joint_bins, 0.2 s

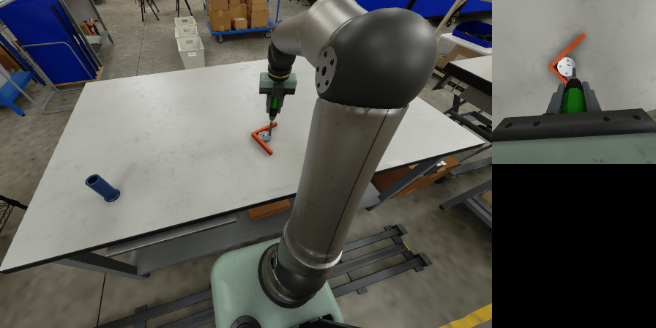R joints 22 13 11 96 -3 69 7, 509 -101 151, 3 -1 -100, -30 -96 0, 27. Torso joints 307. Base. Camera 4 131 551, 58 -15 -80, -25 -97 0

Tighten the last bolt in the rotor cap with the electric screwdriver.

128 128 128 129 128 127 128 0 128 128 128 128
